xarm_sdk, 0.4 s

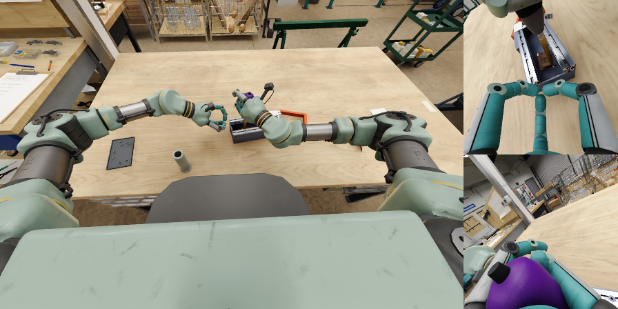R 574 -35 186, 83 56 -1, 23 -36 -91, 12, tips 0 3 135, -13 -8 57, 19 -13 85. L 537 3 69, 10 -81 -58, -98 -17 7, 8, tips 0 12 133, 10 -6 133, -10 -6 132. Base. Camera 92 -3 579, 49 -2 -87, -5 -100 0
right.set_servo_cartesian([573.8, -35.3, 186.1, -90.9, -25.0, -55.5])
right.set_gripper_position(71)
right.move_thumb(0.0, 3.3, 135.3)
right.move_index(-13.4, -8.0, 56.8)
right.move_middle(18.9, -12.8, 85.1)
left.set_servo_cartesian([536.9, 3.4, 68.7, 173.1, -53.9, -74.4])
left.set_gripper_position(45)
left.move_thumb(0.0, 12.2, 132.8)
left.move_index(10.0, -6.0, 132.8)
left.move_middle(-9.9, -6.0, 132.4)
base.move(0.0, 0.0, 0.0)

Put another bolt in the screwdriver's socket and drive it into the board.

right.set_servo_cartesian([573.7, -35.4, 186.4, -91.1, -25.0, -55.4])
right.set_gripper_position(0)
right.move_thumb(0.0, 5.1, 134.8)
right.move_index(14.7, 13.0, 20.8)
right.move_middle(-21.0, 0.5, 21.7)
left.set_servo_cartesian([536.9, 3.3, 68.7, 173.1, -53.9, -74.4])
left.set_gripper_position(43)
left.move_thumb(0.0, 11.4, 132.9)
left.move_index(10.2, -5.4, 132.6)
left.move_middle(-10.0, -6.1, 132.4)
base.move(0.1, -0.2, 0.0)
